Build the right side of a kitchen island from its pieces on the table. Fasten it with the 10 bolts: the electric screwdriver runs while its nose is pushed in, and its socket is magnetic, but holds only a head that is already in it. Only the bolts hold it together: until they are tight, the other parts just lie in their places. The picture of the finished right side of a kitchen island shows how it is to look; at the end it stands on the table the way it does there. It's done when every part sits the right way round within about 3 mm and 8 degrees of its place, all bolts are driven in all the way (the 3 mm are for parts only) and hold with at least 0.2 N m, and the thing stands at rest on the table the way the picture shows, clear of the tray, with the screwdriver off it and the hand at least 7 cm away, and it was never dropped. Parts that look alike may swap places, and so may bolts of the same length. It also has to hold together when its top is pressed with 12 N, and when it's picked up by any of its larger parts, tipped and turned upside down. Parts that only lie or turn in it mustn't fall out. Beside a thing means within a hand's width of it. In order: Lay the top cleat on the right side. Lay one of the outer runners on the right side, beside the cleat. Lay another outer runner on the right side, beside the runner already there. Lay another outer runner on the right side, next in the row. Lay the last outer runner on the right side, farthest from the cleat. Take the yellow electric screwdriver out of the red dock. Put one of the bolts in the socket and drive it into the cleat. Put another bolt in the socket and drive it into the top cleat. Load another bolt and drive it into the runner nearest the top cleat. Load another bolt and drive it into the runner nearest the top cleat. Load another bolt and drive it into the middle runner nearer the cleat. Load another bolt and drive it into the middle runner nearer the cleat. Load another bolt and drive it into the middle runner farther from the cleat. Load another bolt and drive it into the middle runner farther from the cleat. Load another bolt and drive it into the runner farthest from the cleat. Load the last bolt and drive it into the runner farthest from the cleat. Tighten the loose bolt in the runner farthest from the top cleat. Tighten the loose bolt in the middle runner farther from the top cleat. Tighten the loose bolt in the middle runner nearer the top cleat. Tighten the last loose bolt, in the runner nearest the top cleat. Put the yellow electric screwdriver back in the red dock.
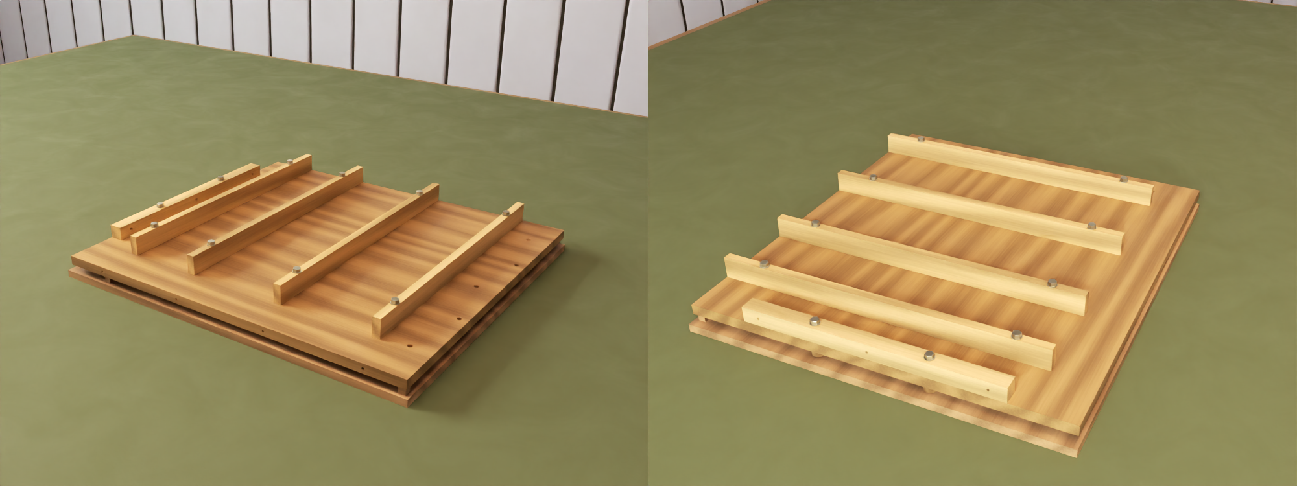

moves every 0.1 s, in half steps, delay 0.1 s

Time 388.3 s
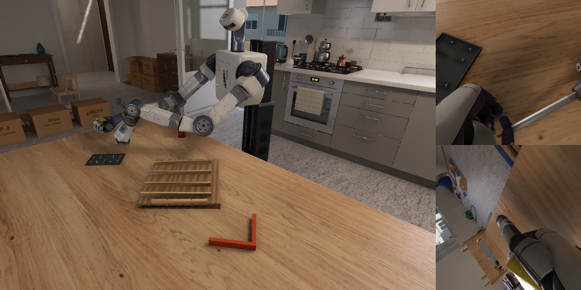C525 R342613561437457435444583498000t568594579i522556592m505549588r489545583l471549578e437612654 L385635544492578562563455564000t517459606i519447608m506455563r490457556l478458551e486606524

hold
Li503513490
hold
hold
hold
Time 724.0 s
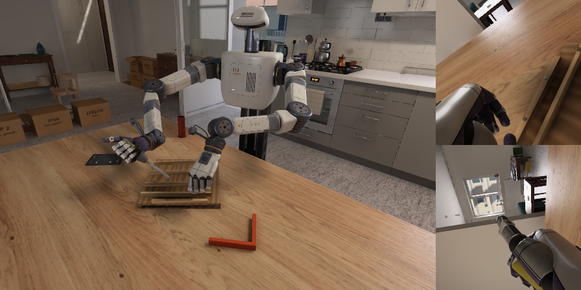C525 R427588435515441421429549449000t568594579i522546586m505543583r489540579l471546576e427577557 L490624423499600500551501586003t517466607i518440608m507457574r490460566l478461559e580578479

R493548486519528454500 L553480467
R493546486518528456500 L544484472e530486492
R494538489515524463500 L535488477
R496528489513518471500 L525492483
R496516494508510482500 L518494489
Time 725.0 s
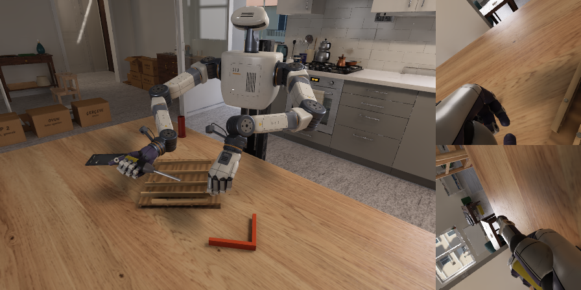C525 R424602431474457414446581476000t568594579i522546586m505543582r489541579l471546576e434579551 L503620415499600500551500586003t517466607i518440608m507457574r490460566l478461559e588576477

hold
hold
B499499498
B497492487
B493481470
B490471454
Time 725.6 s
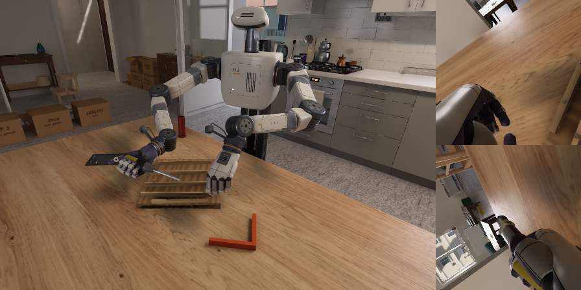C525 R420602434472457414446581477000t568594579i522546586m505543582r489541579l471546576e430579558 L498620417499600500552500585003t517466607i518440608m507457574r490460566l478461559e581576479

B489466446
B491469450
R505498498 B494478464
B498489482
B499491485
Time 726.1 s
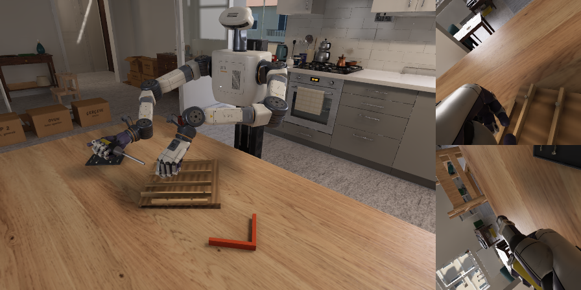C525 R383602469459457420443581485000t568594579i522546586m505543582r489541579l471546576e414579586 L458620439500600499565500576003t517466607i518440608m507457574r490460566l478461559e553576485

B497482472
L498500504500500500500 B495470454
B495464445
B496467449
B498477465
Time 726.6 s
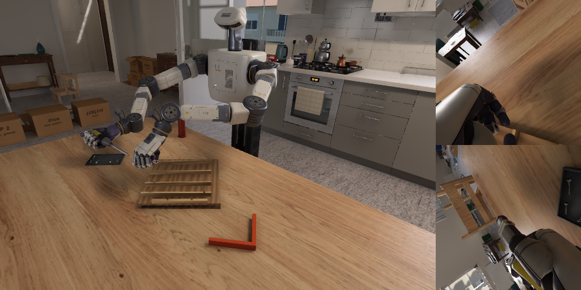C525 R357602500448457426442581493000t568594579i522546586m505543582r489541579l471546576e403579614 L427620460500600500575500566003t517466607i518440608m507457574r490460566l478461559e525576494

B500489484
B501490485
B500480470
L495498506 B500468453
B502463447
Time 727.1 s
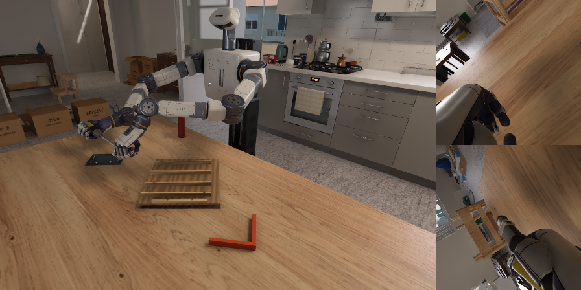C525 R342602521442457431441581500000t568594579i522546586m505543582r489541579l471546576e396579633 L407621475499600501581500559003t517466607i518440608m507457574r490460566l478461559e505576502

B503467452
B502478468
hold
hold
hold
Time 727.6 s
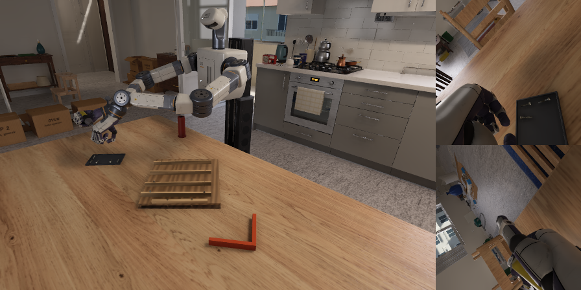C525 R321602554434457439441581506000t568594579i522546586m505543582r489541579l471546576e390579652 L381620500500600500587500549003t517466607i518440608m507457574r490460566l478461559e486576511

hold
hold
hold
hold
hold
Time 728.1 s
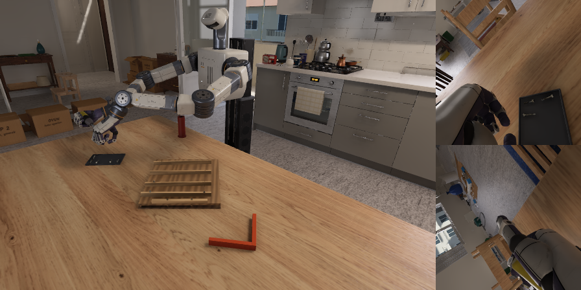C525 R321602553434457439441581506000t568594579i522546586m505543582r489541579l471546576e390579652 L382620499500600500587500549003t517466607i518440608m507457574r490460566l478461559e487576511

hold
hold
hold
hold
R500504500
R500516500
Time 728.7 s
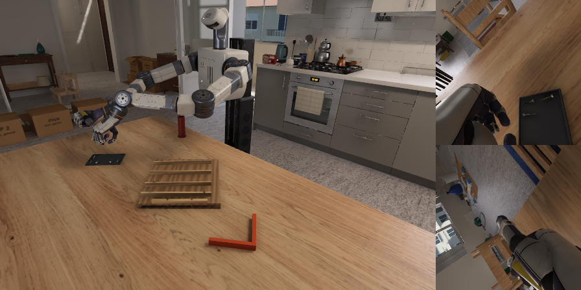C525 R322602553434457439441581506000t568594579i522546586m505543582r489541579l471546576e390580652 L382620499500600500587500549003t517466607i518440608m507457574r490460566l478461559e487576511

R499532502
R499542502
R500544500
R500536500
R500526500
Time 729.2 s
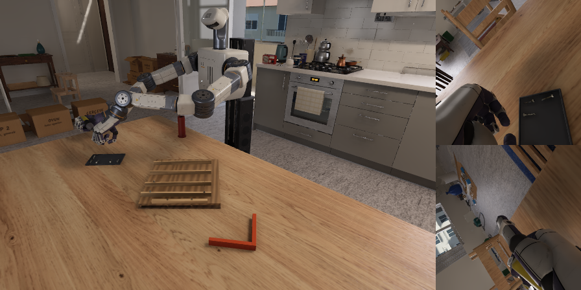C525 R321610553434456439441581506000t568594579i522546586m505543582r489541579l471546576e393584650 L382620499500600500587500549003t517466607i518440608m507457574r490460566l478461559e487576511

R500512500
hold
R500500500
hold
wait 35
R504498502499502497500 L495504502500502500500
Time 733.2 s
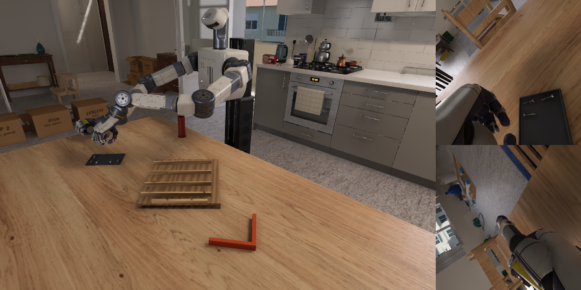C525 R321613553434457439441581506000t568594579i522546586m505543582r489541579l471546576e393585649 L382620499500600500587500549003t517466607i518440608m507457574r490460566l478461559e487576511

R513500510496508494500 L481518509499508502500
R524502520492514490500 L458534518498516504500
R532504530485520484500 L439550527497524505500
R539502534482524483500 L429558529497526507500
R539502536482526483500 L427566528496526509500
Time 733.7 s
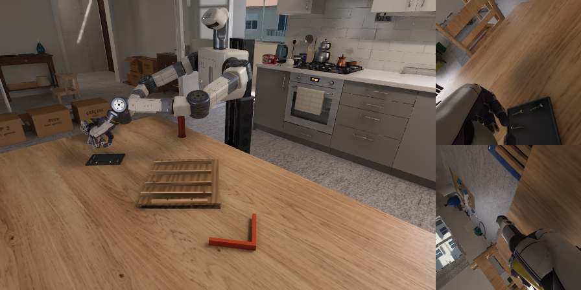C525 R327614558424458451449586506000t568594579i522546586m505543582r489541579l471546576e393587652 L371629503497600499593503537003t517466607i518440608m507457574r490460566l478461559e478579518

R536502532483524485500 L438564524497524507500
R528502526486518487500 L459556516497516505500
R520502518491512491500 L481542509
R511498510495508496500 L495522502
hold
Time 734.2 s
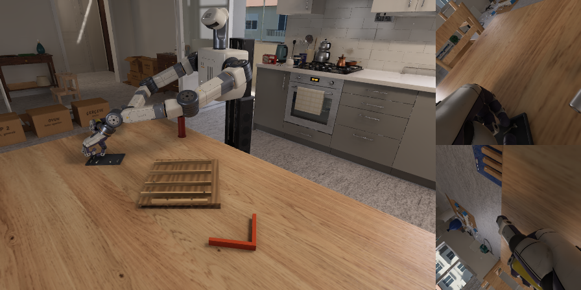C525 R332615565415461465457590504000t568594579i522546586m505543582r489541579l471546576e394590654 L362640507493600498596507526003t517466607i518440608m507457574r490460566l478461559e468581530

Lt500500499
hold
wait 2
L500502500
L500504500
hold
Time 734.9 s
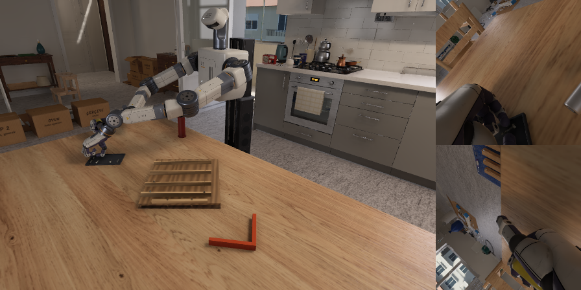C525 R332615564415461466457590504000t568594579i522546586m505543582r489541579l471546576e394590653 L362640507493600498596507526003t517466606i518440608m507457574r490460566l478461559e468581530

hold
L504502502
L508502502
L510504502
L510504502
hold
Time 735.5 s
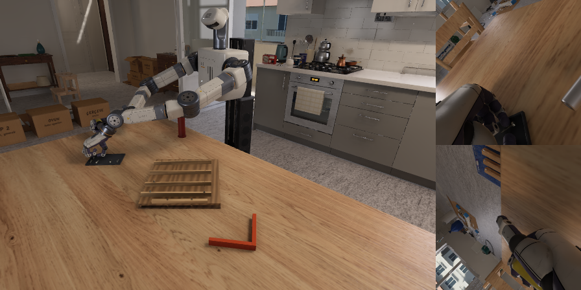C525 R332615564415461466457590504000t568594579i522546586m505543582r489541579l471546576e394590653 L363641507493600498596507526003t517466606i518440608m507457574r490460566l478461559e470583528

Lt500498500i500502500
L500500500t501498499i501502499r500500499
L500502500t501496498i501504498m500500497r500500497l501499498
Lt501495497i501506497
Lm500500497r500500497l501499497
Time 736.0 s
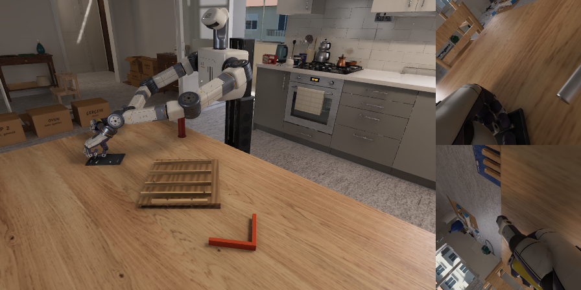C525 R332615564415461466457590504000t568594579i522546586m505543582r489541579l471546576e394590653 L364641507493600498596507526000t518463605i519443606m507457572r490460564l479461558e471583528

L500502500t500497499m500500497r500500497
Lt499503502i499496503m500500502r500500502l500500502
Lt499503503r500500502l500501503
L500500500t500504503i499495503m500501503r500499503
Lt500501501i499496502m500500502r500500502
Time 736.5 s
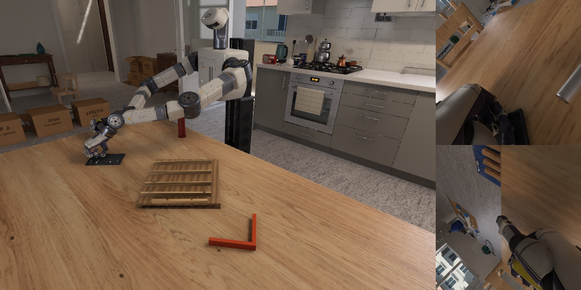C525 R333614564415461466457590504000t568594579i522546586m505543582r489541579l471546576e394590653 L364641507493600498596508526000t517463606i519444607m507457572r490460564l479461559e471583528

Lt500501501l500500501
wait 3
Lt500495500i500504500
Li501505500
hold
Lt500497500i501505500
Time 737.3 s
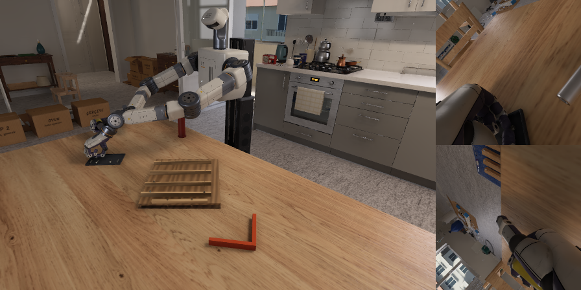C525 R332615564415461466457590504000t568594579i522546586m505543582r489541579l471546576e394590653 L363641507493600498596508526000t517459606i519445608m507457574r490460566l479461560e471583528

Lt500500499i500502499
Lt500498498i500503498m500499498r500500498l500500498
Lm500500497r500500497
Lt501496498i501504498m500500497l501500497
Lm500500497r500500497
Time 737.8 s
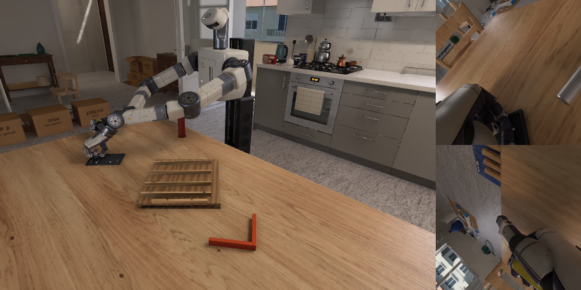C525 R332615564415461466457590504000t568594579i522546586m505543582r489541579l471546576e394590653 L363641507493600498596507526000t517459605i519446608m507457571r490460564l479461558e471583528

Lt501497499m500500497r500500497l500500498e501512507
Lm500500497l500500498
Lr500499498l500499498
hold
hold
hold
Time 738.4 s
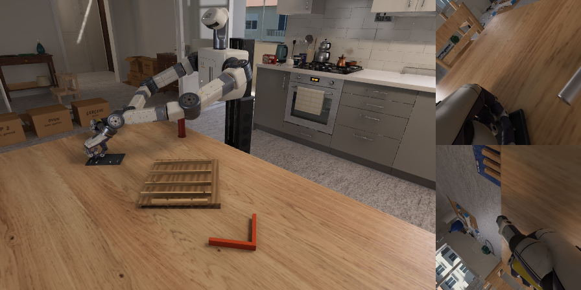C525 R333615564415461466457590504000t568594579i522546586m505543582r489541579l471546576e394590653 L364641507493600498596507526000t517459606i519447608m507457568r490459560l479460554e471584529

L500498500
L502492501
L505482504500498504500
L510470511499494511500
L521464521501486522500t501496498m500499499r500499499l500500499
L534460536502480534500t501495497i501505497m500499498r499499498
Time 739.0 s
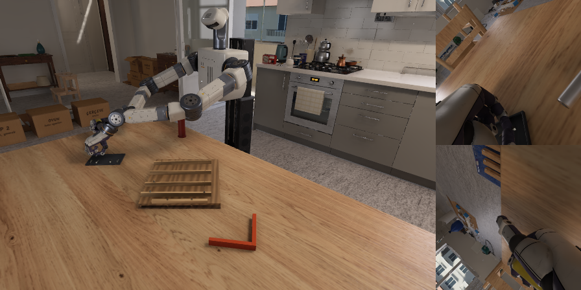C525 R332615564415461466457590504000t568594579i522546586m505543582r489541579l471546576e394590653 L364637508489599498595511529000t518459606i519447608m507457568r490459560l479460554e477587523

L544460547503476541500m500499498l500499498
L547454555502472547500t501494497i501506497m500500497r500499498
L540452556502472547500m500500497r500499498l500499498
L525460551502478538500r500499498
Rm500499494 L508474541502486525500m500499499
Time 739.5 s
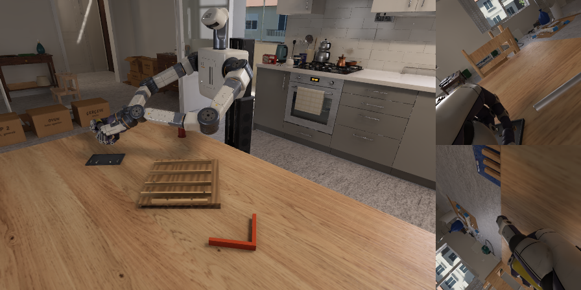C525 R333615564415461466457590504000t568594579i522546586m505543582r489541579l471546576e394590653 L373626520456590493578542547000t518459606i520447608m507456563r490457557l478459552e496603520

L496488529
Ri500498496 L492498518
L492500512
L495500506
hold
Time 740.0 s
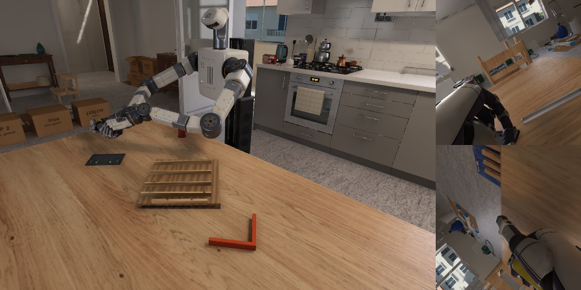C525 R332615564415461466457590504000t568594579i522546586m505543582r489540579l471546576e394590653 L372624525450586492572547551000t518459606i520447608m507455563r490457556l478459551e495605523

L499500502
Le500496496
hold
hold
hold
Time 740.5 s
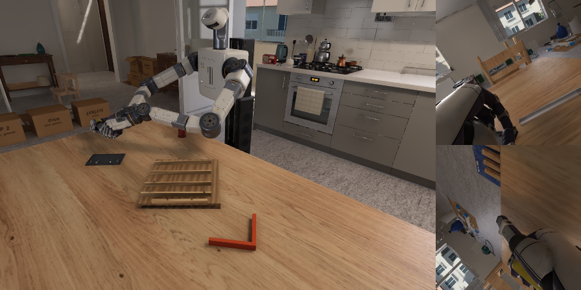C525 R332615564415461466457590504000t568594579i522546586m505543582r489540579l471546576e394590653 L372624526450586492572547551000t518459606i520447608m507455563r490457556l478459551e494605523

hold
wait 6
L499498502t501491495i501508495
L497496503t502488492i502511492
L493494506t502487492
L492494507i501512491
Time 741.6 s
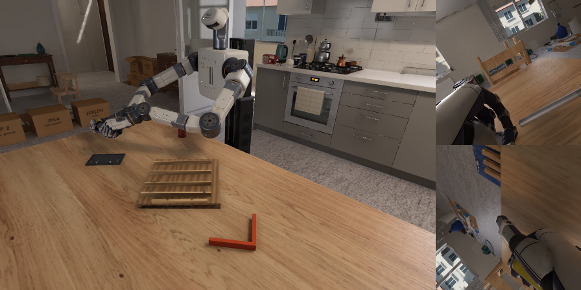C525 R332615564415461466457590504000t568594579i522546586m505543582r489540579l471546576e394590653 L371624526450586492572547551000t517459606i519447608m507455563r490457556l478459551e494605523

L494496508i503512492
L494498508
L496500509
L495500511
L495500515
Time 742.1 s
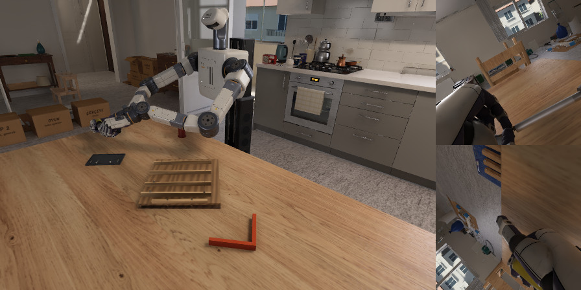C525 R332615565415461466457590504000t568594579i522546586m505543582r489540579l471546576e394590654 L370623528450586492572547551000t517459606i519447608m507455563r490457556l478459551e492605524

L492498518
L492498518
L492496518
L494496517
hold
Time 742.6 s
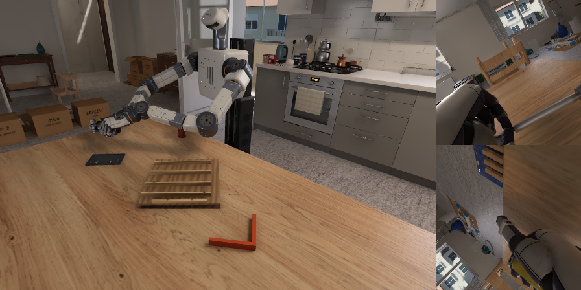C525 R332615565415461465457590504000t568594579i522546586m505543582r489540579l471546576e394590654 L368623529450586491572547551000t517459606i519447608m507455563r490457556l478459551e491605526

L496496514
hold
hold
hold
hold
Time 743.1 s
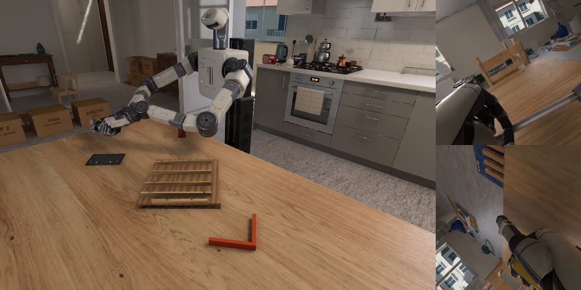C525 R332614565415461465457590504000t568593579i522546586m505543582r489540579l471546576e394590654 L368623530450586491572547551000t517459606i519447608m507455563r490457556l478459551e490605526

hold
hold
Lt503487492
hold
hold
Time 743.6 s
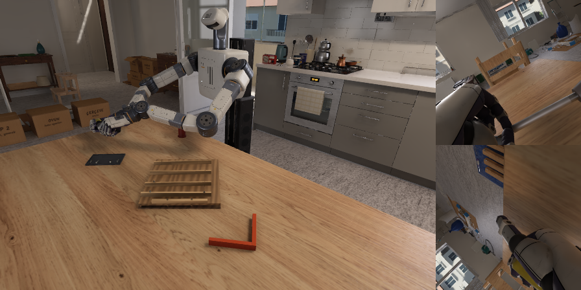C525 R332614565415461465457590504000t568593579i522546586m505543582r489540579l471546576e394590654 L368623530450586491572547551000t517459606i519447608m507455563r490457556l478459551e490605526

L498496508t503489494i502510493
L501496503t503491495i502509494
L503498497t503492495
L503498495t502493496i501507495
L503498495t501497498i500503498
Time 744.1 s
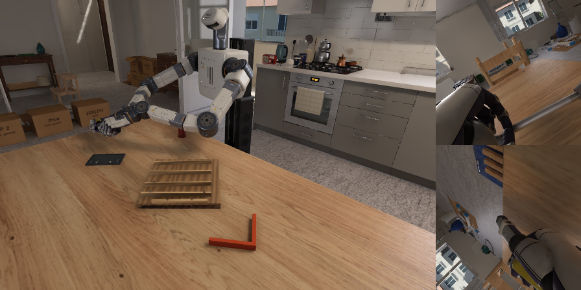C525 R332614565415461466457590504000t568593579i522546586m505543582r489540579l471546576e394590654 L369623529450586492572547551000t518459607i520447608m507455563r490457556l478459551e491605525

Lt500501500i500499500
L501496498t500503500i500497500
L503496497t500505500i500495500
L508490497t500509501i499491500m500501504r500501502l500501501
L514484498t500509501m500501506r500502506l501502505
